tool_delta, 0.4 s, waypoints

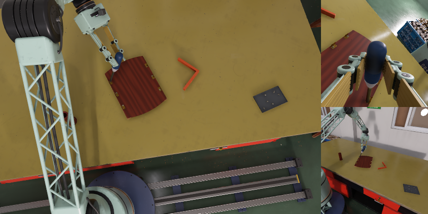R -208 1052 559, 47 56 -68, -59 -38 -71, 35. Base. Camera 1235, -1 95 30, 100 1 0

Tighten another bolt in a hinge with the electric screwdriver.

R507502496500500500491 B500500500
